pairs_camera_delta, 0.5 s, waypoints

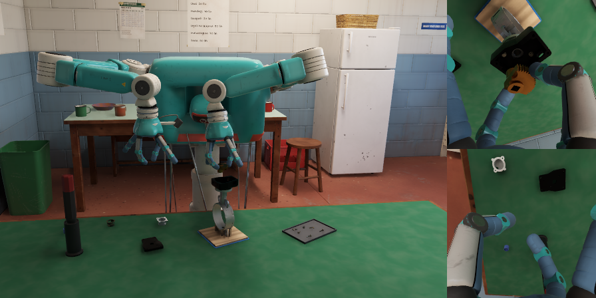R -219 30 1175, -2 96 28, -53 23 -82, 22, tips 0 -18 123, 96 0 109, 0 17 123, -96 0 109. L -2 45 1176, 11 99 10, 83 -15 54, 26, tips 0 20 123, 82 0 118, 0 -20 123, -89 0 115. Base. Camera 587, 1 -96 -27

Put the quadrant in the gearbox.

R: position x=+0 y=+0 z=+0 thumb thumb_x=+0 thumb_y=+0 thumb_z=+0 index index_x=+0 index_y=+0 index_z=+0 middle middle_x=+0 middle_y=-1 middle_z=+0 ring ring_x=+0 ring_y=+0 ring_z=+0 | L: position x=+8 y=+30 z=+5 rotation rx=-1.8 ry=+10.8 rz=+3.2 grip=-15 thumb thumb_x=+0 thumb_y=-4 thumb_z=-2 index index_x=+1 index_y=+0 index_z=+0 middle middle_x=+0 middle_y=+6 middle_z=-2 ring ring_x=+0 ring_y=+0 ring_z=-1 | base forward=+0 left=+0 turn_left=+0.0
